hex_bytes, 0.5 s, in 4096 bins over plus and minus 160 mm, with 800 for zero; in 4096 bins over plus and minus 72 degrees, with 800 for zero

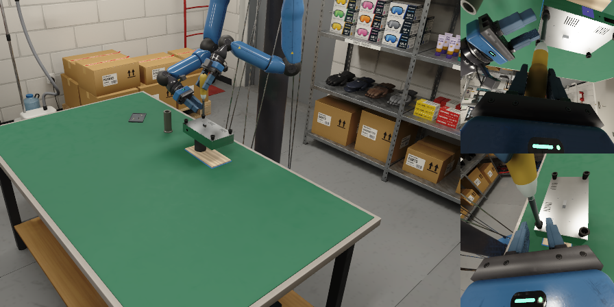R -127 778 1868, 76 48 -43, -50 0 -87, 36. L -107 660 1849, -47 78 -40, 66 1 -75, 39. Base. Camera 965, 2 48 88, 100 -3 0

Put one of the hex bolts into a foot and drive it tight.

8008008008008008009F1800800800800800800FFF800800800
